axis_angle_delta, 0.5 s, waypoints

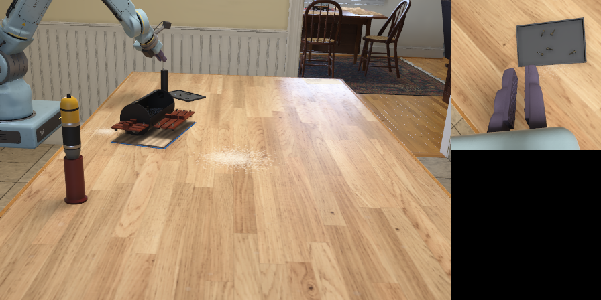R 538 254 152, 38 60 -70, 84 -54 0, 10. Base. Camera 844 -1648 488, -3 94 -34, 100 4 3

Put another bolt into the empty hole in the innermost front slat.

position: 5.5 2.9 -10.1; rotation: 0.22 -0.25 -0.94 34.1
